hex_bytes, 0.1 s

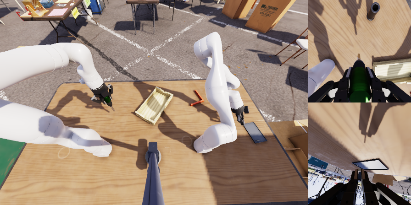R 625 730 308, 50 69 -53, 53 25 81, 6. L -289 553 380, 2 100 2, 62 -3 78, 34. Camera 1573, 0 84 54, 100 0 0

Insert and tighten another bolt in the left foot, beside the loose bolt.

8B178577081083270EED5800800800800800800FFF
